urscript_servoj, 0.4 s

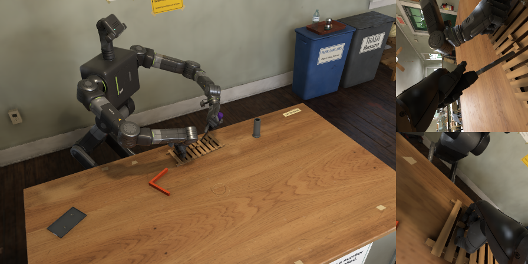R joints 72 22 -89 66 111 -84 -106, 438 -82 773, 0 0 -100, -83 56 1, 10, tips 18 29 107, 18 65 108, 7 44 72, -10 42 62, -22 40 56. L joints 69 29 -70 78 -91 37 100, 630 28 915, 68 -19 -71, 19 98 -8, 0, tips 65 -96 79, 21 -29 73, 5 -27 63, -11 -25 57, -29 -45 74. Torso joints 281. Base. Camera 1194 -1337 2001, -37 72 -59, 90 42 -5
servoj([1.2528, 0.3794, -1.5568, 1.1560, 1.9415, -1.4739, -1.8586]) # right
rq_move(229) # right
set_thumb([0.018, 0.029, 0.107]) # right
set_index([0.018, 0.065, 0.108]) # right
set_middle([0.007, 0.044, 0.072]) # right
set_ring([-0.010, 0.042, 0.062]) # right
set_little([-0.022, 0.040, 0.056]) # right
servoj([1.2093, 0.5065, -1.2239, 1.3653, -1.5838, 0.6468, 1.7417]) # left
rq_move(255) # left
set_thumb([0.065, -0.096, 0.079]) # left
set_index([0.021, -0.029, 0.073]) # left
set_middle([0.005, -0.027, 0.063]) # left
set_ring([-0.011, -0.025, 0.057]) # left
set_little([-0.029, -0.045, 0.074]) # left
set_torso([0.281])
set_base([0.000, 0.000, 0.0000])

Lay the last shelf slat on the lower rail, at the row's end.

servoj([1.2644, 0.3853, -1.5572, 1.1712, 1.9486, -1.4777, -1.8471]) # right
set_thumb([0.018, 0.030, 0.106]) # right
set_middle([0.007, 0.044, 0.074]) # right
set_ring([-0.010, 0.042, 0.064]) # right
set_little([-0.022, 0.040, 0.058]) # right
servoj([1.2123, 0.5068, -1.2242, 1.3661, -1.5831, 0.6511, 1.7461]) # left
set_thumb([0.064, -0.096, 0.080]) # left
set_index([0.022, -0.029, 0.069]) # left
set_middle([0.005, -0.028, 0.061]) # left
set_ring([-0.011, -0.026, 0.054]) # left
